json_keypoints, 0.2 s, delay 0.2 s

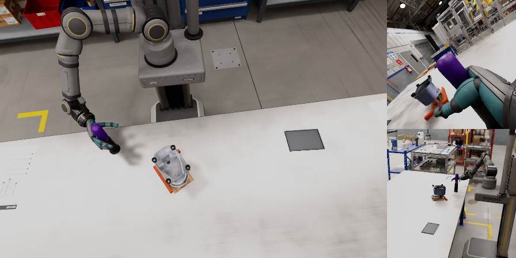R 418 -200 144, 18 97 -18, 98 -19 -6, 73, tips 12 -3 104, 18 85 105, 3 81 105. Base. Camera 801 108 870, -46 0 -89, 9 100 -4
{"arm": {"points": [396.5, -316.4, 165.4, 372.5, -191.2, 147.2, 463.7, -209.2, 141.2], "thumb": [12.4, -3.0, 104.2], "index": [17.5, 84.5, 105.3], "middle": [3.2, 81.0, 104.8]}, "base": [0.0, 0.0, 0.000]}

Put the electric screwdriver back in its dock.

{"arm": {"points": [393.4, -335.2, 168.1, 369.9, -210.1, 149.8, 460.1, -228.0, 143.9], "thumb": [12.5, -3.0, 104.2], "index": [17.6, 81.8, 105.2], "middle": [3.1, 81.3, 104.8]}}
